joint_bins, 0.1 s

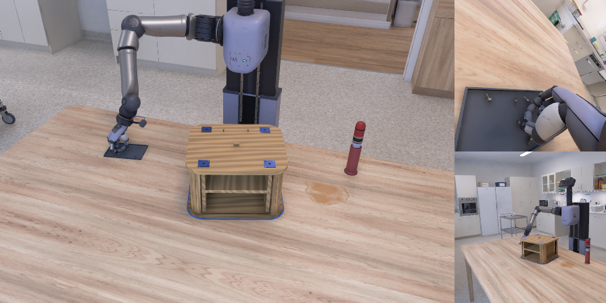R joints 109 60 23 96 51 37 -78, 464 -369 2, -12 10 -99, 77 -61 -16, 0, tips 15 34 89, 16 46 91, 6 37 53, -8 36 47. Torso joints 777. Base. Camera 1616 436 912, -79 -25 -56, -31 95 1

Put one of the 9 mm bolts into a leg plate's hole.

129 128 128 128 128 128 127 0 128 128 128 128 128 128 128 128 128 128 128 128 128 128 128 128
